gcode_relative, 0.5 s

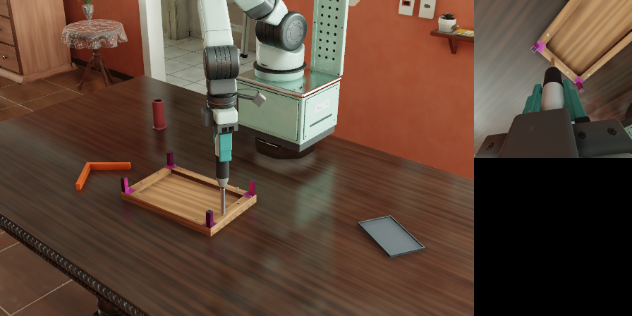R 460 150 202, 0 0 -100, -53 -85 0, 32. Camera 1365 983 815, -67 -58 -46, -65 76 0

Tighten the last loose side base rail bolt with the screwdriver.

G91 G1 X0.1 Y0.1 Z-1.0 A0.0 B0.0 C0.0 S0.1
